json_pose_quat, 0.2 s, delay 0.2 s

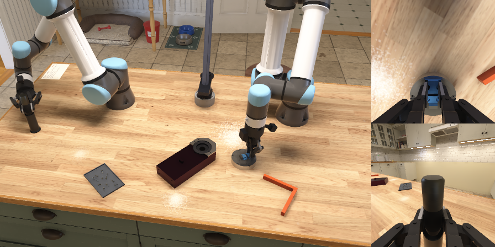R 328 -736 124, 85 49 -17, 50 -87 0, 30. L 374 230 51, 0 1 -100, 88 48 0, 20. Camera 1408 142 1025, -76 -13 -64, -16 99 -1
{"right": {"position": [0.328, -0.736, 0.124], "rotation": [0.166, -0.739, -0.200, -0.621], "gripper": 0.030}, "left": {"position": [0.374, 0.230, 0.051], "rotation": [0.003, -0.510, -0.860, -0.001], "gripper": 0.020}}

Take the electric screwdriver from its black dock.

{"right": {"position": [0.328, -0.735, 0.124], "rotation": [0.165, -0.740, -0.200, -0.621], "gripper": 0.020}, "left": {"position": [0.374, 0.230, 0.052], "gripper": 0.034}}
